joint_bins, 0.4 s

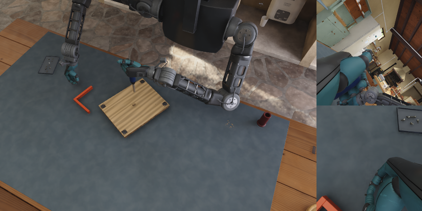R joints -5 100 -30 102 -96 44 -66, 421 -544 36, 26 53 -80, -1 -83 -56, 0, tips 18 39 106, 20 52 108, 7 44 67, -10 41 60. L joints 30 11 -53 116 60 -31 69, 348 -220 340, -47 -88 5, -88 47 -5, 0, tips 54 -100 78, 22 -39 75, 5 -39 76, -11 -36 74. Torso joints 304. Base. Camera 1002 276 1172, -49 -24 -84, -44 90 0

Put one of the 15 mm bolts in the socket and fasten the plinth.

134 101 149 127 149 175 153 0 128 128 128 128 128 128 128 128 128 128 128 128 128 128 128 128 128 128 128 0 128 128 128 128 128 128 128 128 128 128 128 128 128 128 128 128
